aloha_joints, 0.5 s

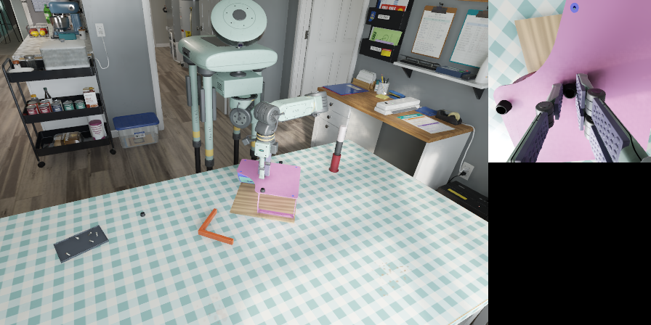R joints -46 108 74 114 67 97 63, 627 -106 143, 0 1 -100, -71 70 0, 16. Torso joints 557. Base. Camera 1458 -608 777, -76 38 -52, 43 90 3
[-0.806, 1.881, 1.292, 1.995, 1.175, 1.685, 1.093, 0.13, 0.557, 0.000, 0.000, 0.000]

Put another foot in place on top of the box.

[-0.752, 1.913, 1.225, 2.012, 1.112, 1.715, 1.116, 0.08, 0.557, 0.000, 0.000, 0.000]
